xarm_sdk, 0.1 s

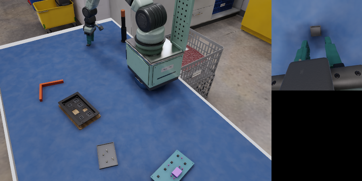R 162 -547 800, 10 -9 -99, -70 -71 0, 36. Camera 574 795 1602, -37 -62 -69, -86 51 0
arm.set_servo_cartesian([162.1, -546.6, 800.1, -179.8, -7.7, -44.8])
arm.set_gripper_position(322)

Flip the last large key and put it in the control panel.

arm.set_servo_cartesian([162.7, -546.7, 798.6, -180.0, -7.7, -45.5])
